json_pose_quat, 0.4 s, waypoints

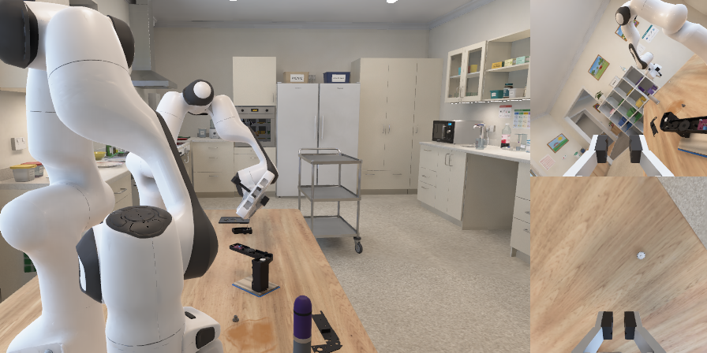R 307 -702 130, 0 2 -100, -72 -69 -1, 12. L 455 226 243, 0 -94 34, -59 -27 -76, 22. Camera 425 -1118 524, 5 99 -16, 100 -5 0
{"right": {"position": [0.307, -0.702, 0.130], "rotation": [0.008, -0.919, 0.393, 0.003], "gripper": 0.012}, "left": {"position": [0.455, 0.226, 0.243], "rotation": [0.256, 0.178, -0.547, 0.777], "gripper": 0.022}}

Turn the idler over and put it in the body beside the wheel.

{"right": {"position": [0.297, -0.758, 0.069], "rotation": [0.001, -0.892, 0.451, 0.001]}, "left": {"rotation": [0.256, 0.178, -0.546, 0.778]}}
